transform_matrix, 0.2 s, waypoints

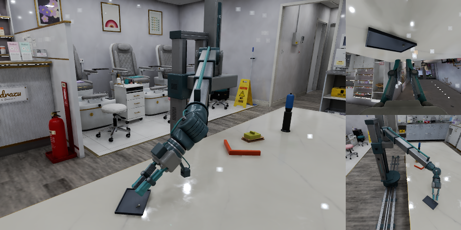R 569 -949 62, -16 -76 -63, 98 -21 0, 13. Base. Camera 1037 -1267 425, -70 66 -27, 69 73 0
matrix: 0.132 0.978 -0.162 0.569 0.619 -0.209 -0.757 -0.949 -0.775 0.000 -0.633 0.062; gripper: 0.013
base: 0.000 0.000 0.000

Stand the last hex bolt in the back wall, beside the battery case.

matrix: 0.115 0.985 -0.130 0.569 0.618 -0.174 -0.767 -0.952 -0.778 0.008 -0.628 0.040
